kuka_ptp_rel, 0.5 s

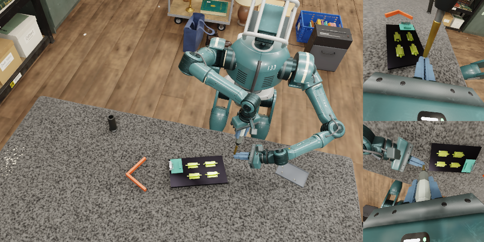R joints 121 15 -108 89 -60 83 31, 444 -24 283, 0 0 -100, 59 -81 0, 27. L joints 57 38 -76 93 -58 46 -69, 443 -13 106, -9 -89 -44, -100 10 0, 2. Torso joints 350. Base. Camera 1270 -137 1359, -61 -12 -79, -23 97 3

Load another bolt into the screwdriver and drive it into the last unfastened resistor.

R: PTP_REL {A1 -0.61, A2 0.10, A3 0.73, A4 -0.12, A5 -0.46, A6 0.60, A7 -4.30}
R: GRIP(0.2)
L: PTP_REL {A1 0.04, A2 -0.06, A3 -0.01, A4 -0.06, A5 -0.01, A6 0.05, A7 0.03}
L: GRIP(0.0)
